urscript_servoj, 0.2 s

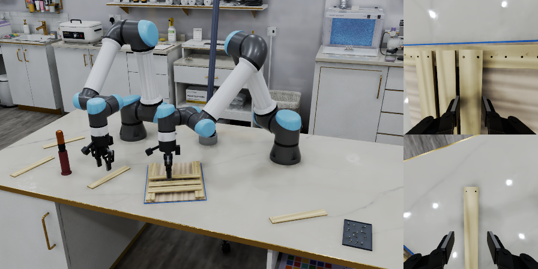R joints -2 9 124 133 90 -165, 520 -304 79, 1 0 -100, -30 -95 0, 57. L joints 40 25 109 138 99 154, 442 -27 46, 15 7 -99, -90 -41 -17, 36. Camera 1807 642 905, -85 -32 -41, -34 94 -2
servoj([-0.0394, 0.1521, 2.1572, 2.3127, 1.5710, -2.8764]) # right
rq_move(86) # right
servoj([0.6992, 0.4389, 1.8992, 2.4108, 1.7286, 2.6953]) # left
rq_move(148) # left

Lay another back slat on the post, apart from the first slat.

servoj([0.7089, 0.4461, 1.9079, 2.4358, 1.7457, 2.7039]) # left
rq_move(165) # left
